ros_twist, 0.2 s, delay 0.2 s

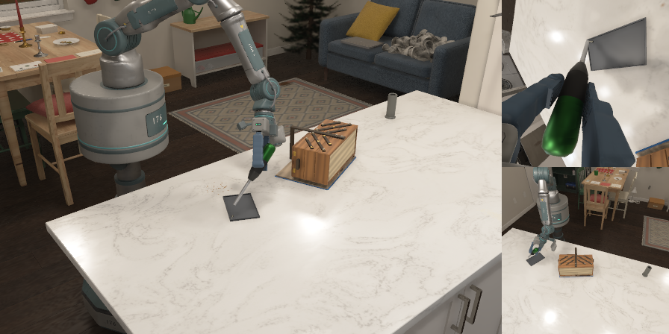R 640 -188 903, 15 -56 -81, -2 82 -57, 36. Base. Camera 1124 -1556 1674, -31 83 -47, 94 35 -1

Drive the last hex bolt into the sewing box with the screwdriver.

twist: {linear: {x: -0.043, y: 0.079, z: -0.067}, angular: {x: -0.19, y: 0.69, z: 0.82}}
gripper: {position: 0.000}
cmd_vel: {linear: {x: 0.000, y: 0.000}, angular: {z: 0.00}}
